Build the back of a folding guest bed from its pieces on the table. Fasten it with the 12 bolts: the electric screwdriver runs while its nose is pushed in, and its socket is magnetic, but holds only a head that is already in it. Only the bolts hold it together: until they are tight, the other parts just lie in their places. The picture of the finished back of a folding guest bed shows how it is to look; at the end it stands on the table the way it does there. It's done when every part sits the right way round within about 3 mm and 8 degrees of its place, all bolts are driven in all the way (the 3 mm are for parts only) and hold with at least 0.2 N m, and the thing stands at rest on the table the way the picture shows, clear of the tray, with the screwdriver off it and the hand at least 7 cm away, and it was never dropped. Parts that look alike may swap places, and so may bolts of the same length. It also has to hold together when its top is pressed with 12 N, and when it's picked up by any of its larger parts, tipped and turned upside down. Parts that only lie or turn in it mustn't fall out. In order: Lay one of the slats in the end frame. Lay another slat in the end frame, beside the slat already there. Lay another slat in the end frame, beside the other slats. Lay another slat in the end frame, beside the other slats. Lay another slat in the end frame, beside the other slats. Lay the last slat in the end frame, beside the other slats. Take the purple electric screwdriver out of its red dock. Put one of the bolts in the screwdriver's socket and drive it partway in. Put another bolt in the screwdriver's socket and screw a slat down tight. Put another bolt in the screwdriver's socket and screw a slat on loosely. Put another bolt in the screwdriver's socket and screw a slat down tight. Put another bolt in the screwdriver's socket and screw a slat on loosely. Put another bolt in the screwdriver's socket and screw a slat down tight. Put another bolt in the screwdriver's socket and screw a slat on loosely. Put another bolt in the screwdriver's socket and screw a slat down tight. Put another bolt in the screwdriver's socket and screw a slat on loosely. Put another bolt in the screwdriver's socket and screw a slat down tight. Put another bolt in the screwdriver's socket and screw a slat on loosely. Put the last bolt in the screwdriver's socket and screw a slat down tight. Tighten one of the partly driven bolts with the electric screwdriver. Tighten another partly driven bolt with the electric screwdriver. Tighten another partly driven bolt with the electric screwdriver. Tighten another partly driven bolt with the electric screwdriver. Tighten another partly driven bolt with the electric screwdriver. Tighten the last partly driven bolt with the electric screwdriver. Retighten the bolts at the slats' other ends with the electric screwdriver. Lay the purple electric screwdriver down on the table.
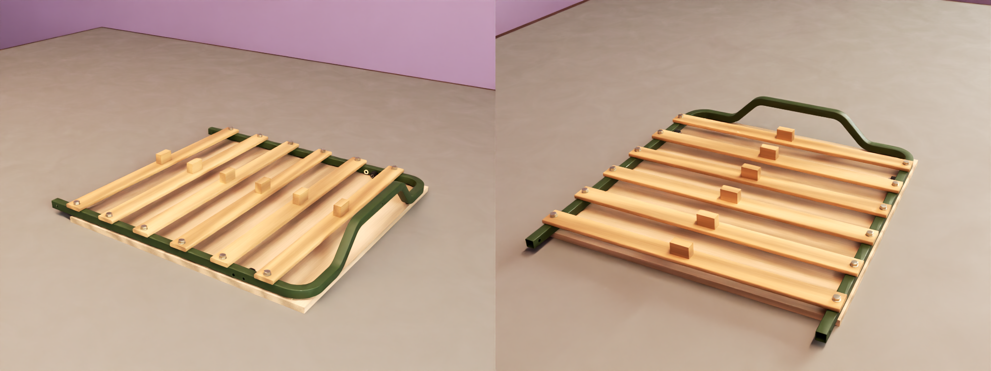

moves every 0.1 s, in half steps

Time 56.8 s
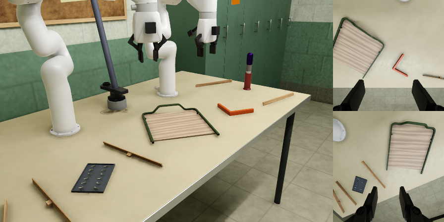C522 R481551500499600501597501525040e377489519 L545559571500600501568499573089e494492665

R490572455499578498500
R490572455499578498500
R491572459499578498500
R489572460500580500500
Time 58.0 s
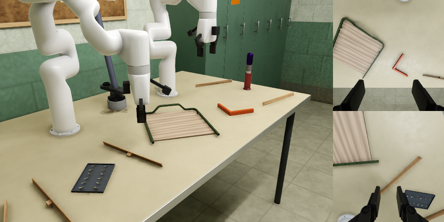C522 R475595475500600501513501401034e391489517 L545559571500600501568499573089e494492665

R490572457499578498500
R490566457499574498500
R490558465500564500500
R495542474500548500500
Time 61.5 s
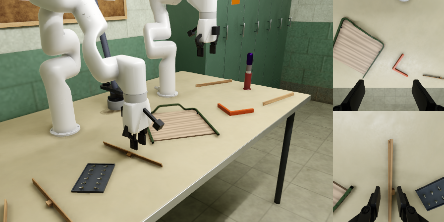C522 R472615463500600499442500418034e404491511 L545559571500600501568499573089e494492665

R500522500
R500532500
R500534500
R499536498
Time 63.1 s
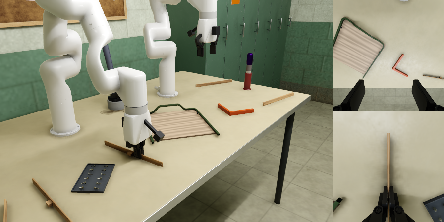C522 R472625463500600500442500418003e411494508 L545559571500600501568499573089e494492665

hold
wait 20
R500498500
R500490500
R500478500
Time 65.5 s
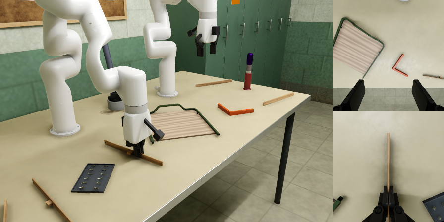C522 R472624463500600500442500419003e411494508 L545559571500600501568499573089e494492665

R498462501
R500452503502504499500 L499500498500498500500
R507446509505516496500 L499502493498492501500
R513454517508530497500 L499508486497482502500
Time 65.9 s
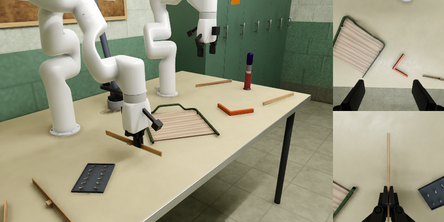C522 R473614464502600501436503423003e404491511 L545559570499600501565500576089e494492664

R522464528511548494500 L498514474493464508500
R528476536514564495500 L496520462491448512460
R532486541518572494500 L496524452491434515460
R535490541519574495500 L495524445491428517460
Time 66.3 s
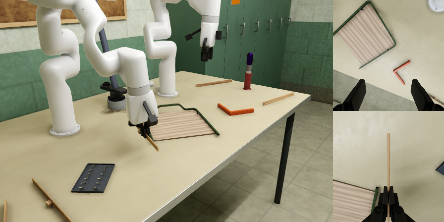C522 R479609471508599508411511456003e401490513 L544563563492600494535508593086e495490659

R535490541522574496500 L497524444492426519460
R536490546523576497500 L499524443494424522467
R533488543526574500500 L495524445496426524500
R532486544527576502500 L497526444495424526500
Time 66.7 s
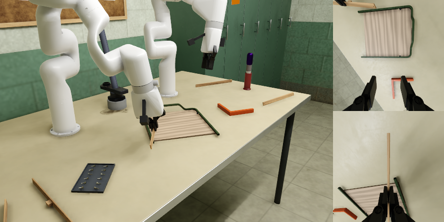C522 R486607479517597518402515511003e401490514 L543568551483597484480512597049e498489650

R532486541528574504500 L494526444498426530500
R533488543531572507500 L496524442500426530500
R536488543533572507500 L495524441502428532500
R535486541535572509500 L496524442503430533500
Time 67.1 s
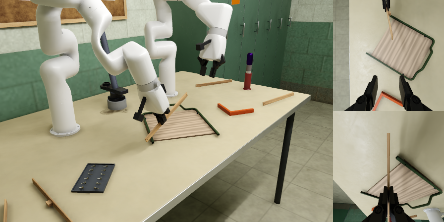C522 R495604489527592528426501568003e401490515 L542574537472592472427499568044e501488641

R533486540534570511500 L496528442505430536500
R536486543537570515500 L496526440507430538500
R534488544539568515500 L493528442511432540500
R533488543541566517500 L494524444511434540500
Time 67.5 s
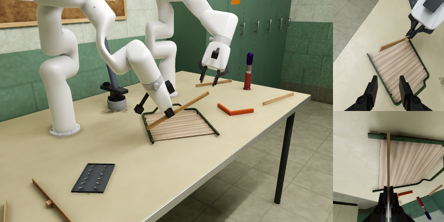C522 R501602496533587536464476590003e403491515 L541579527465586463408475529044e505490631

R532488544542566518500 L494526444513434543500
R532486544542562518500 L495524445513436543500
R532488541544562521500 L495524445514438545500
R532486541546560523500 L495524445516440546500
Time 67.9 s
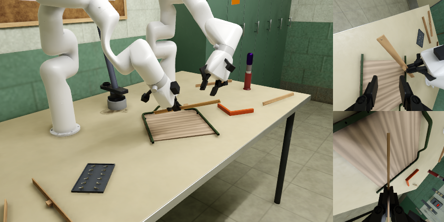C522 R508599506542578546518443580003e405491516 L540585513458578454422443476044e510492621

R528488536542552521500 L496522450514448545500
R525490532538544519500 L498520456513456540500
R520494525529534515500 L500516467510466530500
R512494516517520509500 L498510478506478518500
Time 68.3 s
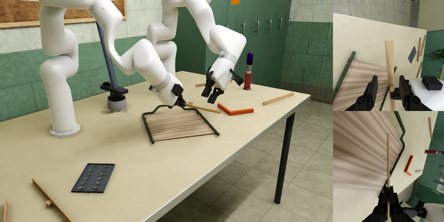C522 R513597512547572552546430555003e407492516 L539589505453571448449430450044e513496613

R506496508508510504500 L499504488502490509500
hold
L500500500500500500500
hold
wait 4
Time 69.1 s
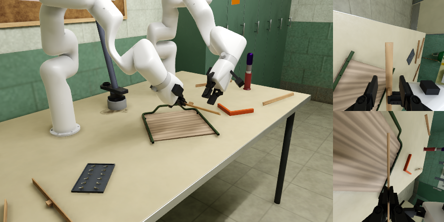C522 R513597513548571552548429552003e407492516 L539589504453570447452429448044e514497612

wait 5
L499502498
L494508495
L489516489
L484522482
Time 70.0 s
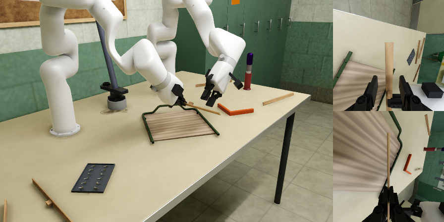C522 R513597513548571552548429552003e407492516 L537592503452570447452429448044e514497611

L484524479
L484524479
L485520484
L489512489
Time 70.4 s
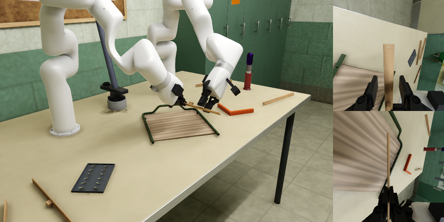C522 R513597513548571552548430552003e407492516 L534596499452570447452429448044e514499607

L495506494
hold
hold
L500500500500498500460
L500500500500498500460
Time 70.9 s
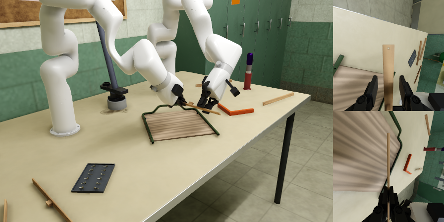C522 R513597513548571552548429552003e407492516 L534597498453570447452429448044e514500606

L498500501500500500460
hold
L500500500500500500463
hold
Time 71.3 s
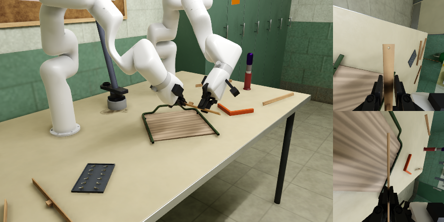C522 R513597513548571552548429552003e407492516 L534597498453570447452429448023e514500606

hold
hold
hold
hold
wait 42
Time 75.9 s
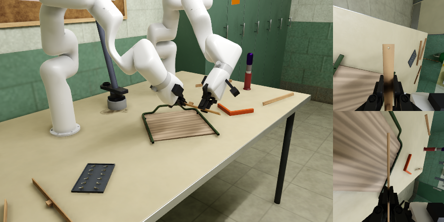C522 R513597513548571552548429552003e407492516 L534597498453570447452429448017e514500606

R500500500500500500520
hold
hold
hold
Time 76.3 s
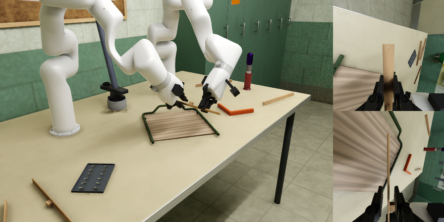C522 R513597513548571552548429552026e407492516 L534597498453570447452429448017e514500606

hold
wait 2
R499498496
R495492494
R488484484
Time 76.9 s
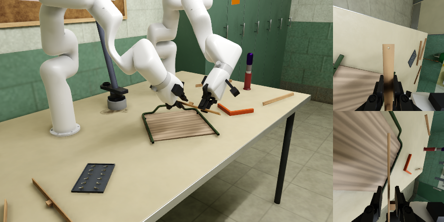C522 R513596512548571552548429552026e406491516 L534597498453570447452429448017e514500606

R480478478
R468480462498500504500
R459484451496500505508 L500500503
R450496432493500508500 L497502512506496501500
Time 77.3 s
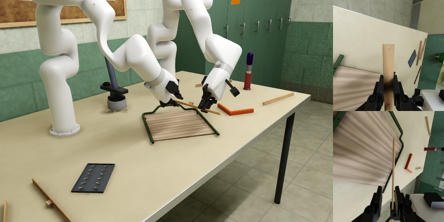C522 R507592505547573550550431553026e400490516 L534597498453570447452429448017e514499606

R445508426490500510500 L494506528513492500500
R441516421489500511500 L486512551523484497500
R439516415489500511500 L480520576533474497500
R438518414489500511500 L476522590539468495500
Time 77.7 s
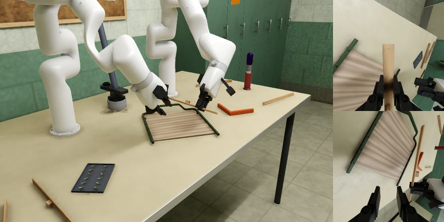C522 R494595488541579545554439558034e397489515 L531599509459578453459438433017e510496612

R437520412487500513500 L475524598545464493500
R439520415487500513500 L472522600544460491500
R441518414487502513500 L473524605544458488500
R439518415488502514500 L474524604541456488500
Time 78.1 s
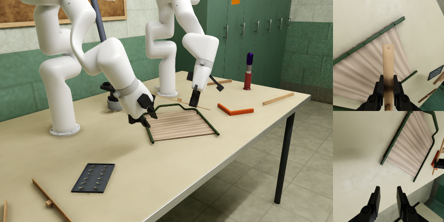C522 R481599470534586537560450563034e396490513 L526604530476592470480465408017e504490626

R438520417488500514500 L471524603539456485500
R434518412487500513500 L471524606537456482500
R435518413487500513500 L473524602534458481500
R438518414486502511500 L480528582526464485500
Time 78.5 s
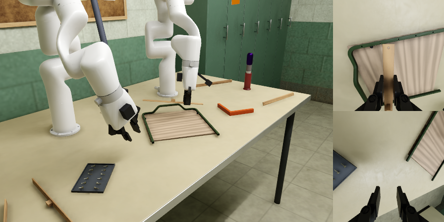C522 R467602452526592529564461566034e398490509 L520609552494599490509490401017e500488639

R439522415489502511500 L482536562520474487500
R439520415489500511500e525510480 L488542537512484493500
R440516420487500513500 L497544515505492496500
R439518418487502513500 L501538507
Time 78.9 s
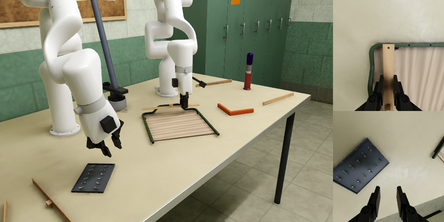C522 R453606435518596521567472569034e402492505 L518618561501600499522499402017e500488637

R438518414486502511500 L501526502
R437520415487500513500 L502512499500500500500
R438520414487500513500
R438518414487502513500
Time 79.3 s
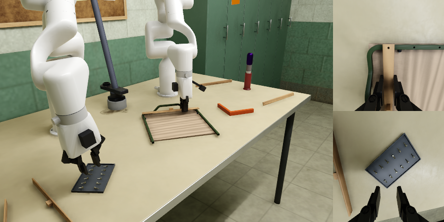C522 R440610417510599512569485570034e408496498 L518621561501600500522499402017e501489634

R437518415486502511500
R446516423487500510500
R452516431487500510500
R463512445491502507500
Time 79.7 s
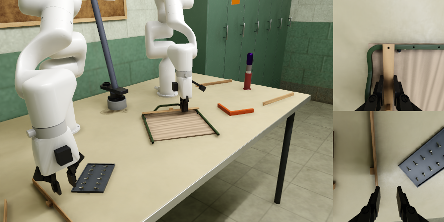C522 R427614400502600503571497571034e412500490 L518621561502600500522499402017e501489634

R476508466494500505500
R489506483
R495502494
hold
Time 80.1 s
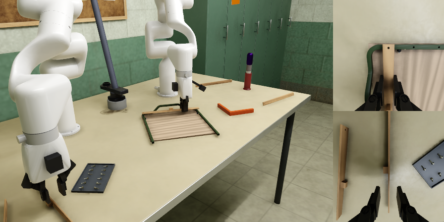C522 R424615395500600501571500571034e413502488 L518621561501600500522499402017e501489634

hold
hold
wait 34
R500502500
R500508500 L500504500
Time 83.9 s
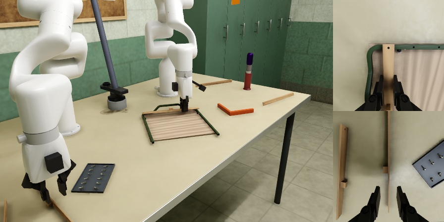C522 R424615395500600500571500571034e413502488 L518621561501600500522499402017e501489634

R500516500 L500508500501500502500
R500526503 L498510501503500500500
R500534503 L500508500503500500500
R500538503 L500508500
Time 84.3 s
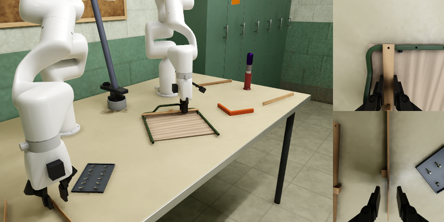C522 R424620396500600500571500571034e415504486 L518623561501600501522501402017e501489632

R500532500 L500506500
R502520499 L500502500
R500514500
hold
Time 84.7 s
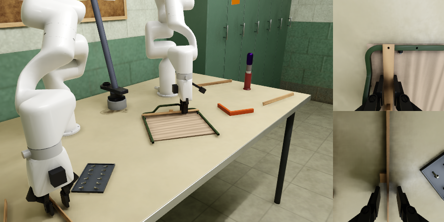C522 R424625396500600500571500571034e416506484 L518624561501600501522501402017e501489631

hold
hold
R503500500500500500466
hold
R500500500
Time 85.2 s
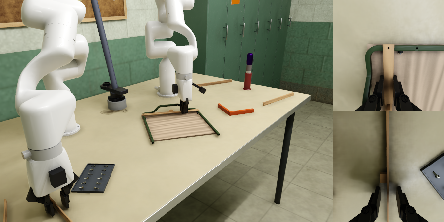C522 R424625396500600500571500571029e416506484 L518623561501600501522501402017e501489631

hold
hold
hold
hold
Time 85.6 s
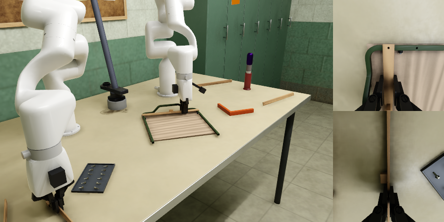C522 R424625396500600500571500571003e416506484 L518623561501600501522501402017e501489631

hold
hold
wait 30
R500494500 L500500500500500500514
R500486500 L500500500500500500508
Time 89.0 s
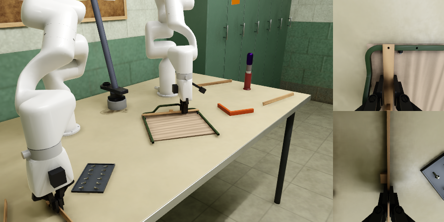C522 R424625396500600500571500571003e416506484 L518623561501600501522501402017e501489631

R502470499
R501454502500498500500
R509444511502490499500 L500494500
R519446528505480496500 L500484500
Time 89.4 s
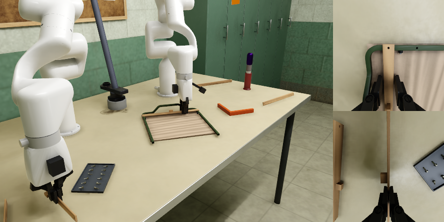C522 R424618396500600500570500571003e413502488 L518623561501600501522501402025e501489631

R538456552508464494500 L502470499
R550468570508448491500 L502458496498502501500
R561484585509438488500 L507452482495508504500
R562490586508434484500 L513452465490516510500
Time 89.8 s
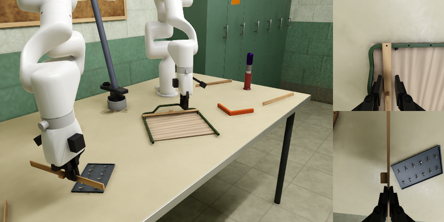C522 R435610410505600506540492591003e407496496 L519615560500600499520499402025e500488638

R564492589508432481500 L521454443483526513518
R563492588507434479500 L528460428475536517500
R567490590506432478500 L534462413469542519500
R567490587503432478500 L538460405463544518500
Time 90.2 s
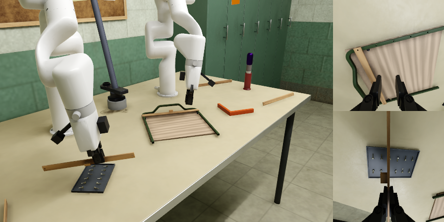C522 R449608428514598515490486599003e402493502 L524606545486598485497484401033e502489635

R567490587502434476500 L535460402461544515500
R566492585500436474500 L532466404459544512500
R567490590499434473500 L534466403457542510500
R566488591496436472500 L534464407456540509500
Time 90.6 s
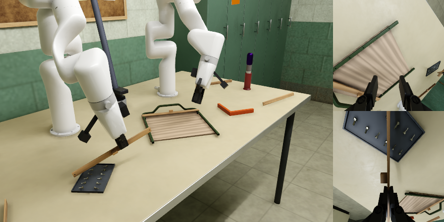C522 R464606447523594524442493581003e400491507 L531598524468588465469456416043e506491623

R566486591497438470500 L535462412455536507500
R567486593495436468500 L535464417455532504500
R564486592494438466500 L528472432464526503500
R562486586490440465500 L518482455476518501500
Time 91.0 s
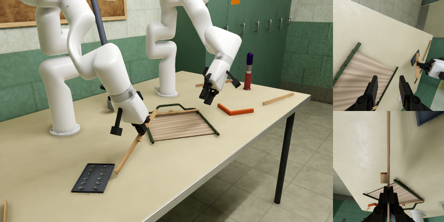C522 R479602467530590532413513547003e398490511 L537591507455574450454433442043e511496613

R563488588491440462500 L510490474484510502500e507510479
R566488588491440462500
R563488585488444461500
R563488585487446460500
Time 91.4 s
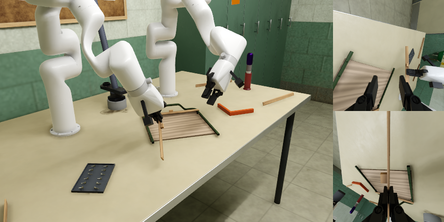C522 R492600485538583540409540504003e399490513 L539590504452570447452429449043e512497610

R566488588485446458500 L500500500
R566490585484446457500
R563488585484448457500
R553488575485456461500
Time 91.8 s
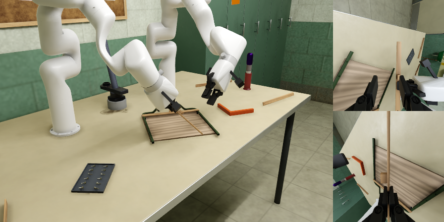C522 R506597504545575548431564465003e404491514 L539590504452570447452429449043e512497610

R544492560487466467500
R533496543492476476500
R520498522495488486500
hold
